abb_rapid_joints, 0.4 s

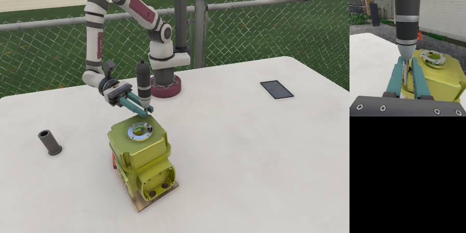R joints 49 42 116 58 98 -8, 418 -121 206, 77 62 -14, 63 -78 0, 17. Camera 866 -125 561, -74 15 -65, 22 97 -4
MoveAbsJ [49.5,42.4,116.2,58.0,97.9,-8.4], vmax, fine, tool0;
g_MoveTo 16.7;

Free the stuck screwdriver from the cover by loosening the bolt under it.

MoveAbsJ [47.3,37.1,131.2,79.2,92.8,-16.3], vmax, fine, tool0;
g_MoveTo 16.6;
